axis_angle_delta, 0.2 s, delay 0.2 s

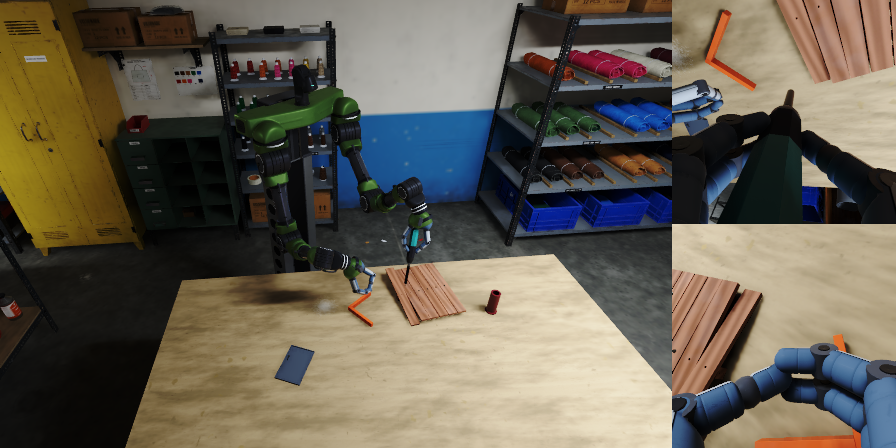R 638 -212 890, 68 16 -72, -4 -97 -26, 0, tips 0 -4 129, 12 3 130, -12 4 131. L 704 -47 1046, 9 -42 -90, 87 47 -13, 18, tips 0 17 144, 12 -18 147, -12 -18 146. Base. Camera 1353 -1098 2000, -59 58 -57, 71 71 -1

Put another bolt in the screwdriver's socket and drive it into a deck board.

right position: 0.0 0.0 0.0; thumb: 0.0 0.1 0.0; index: 0.0 0.0 0.0; middle: 0.0 -0.1 0.0
left position: 0.5 2.4 -6.8; rotation: 0.86 0.45 0.26 21.8; gripper: 0.3; thumb: 0.0 -2.3 -1.0; index: 0.0 2.2 -0.9; middle: 0.0 1.9 -0.7
base: 0.0 0.0 0.0
